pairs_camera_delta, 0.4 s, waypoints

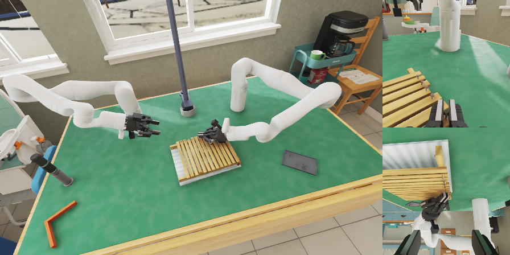R -175 -1 863, 89 16 42, -20 -70 69, 62. L 61 40 957, -87 5 49, 31 -71 63, 6. Camera 795, -10 -69 -72

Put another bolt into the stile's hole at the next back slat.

R: position x=+0 y=+1 z=+0 | L: rotation rx=+0.0 ry=+0.4 rz=-0.5 grip=+15
